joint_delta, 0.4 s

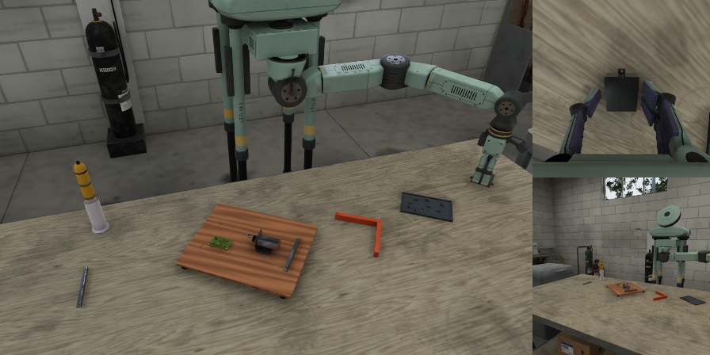R joints -87 95 99 56 81 86 -6, 574 569 29, 0 -1 -100, 60 -80 0, 66. Torso joints 610. Base. Camera 1390 -403 779, -78 22 -58, 28 96 -1

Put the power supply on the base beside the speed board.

R500498501500501498500460 B500500500
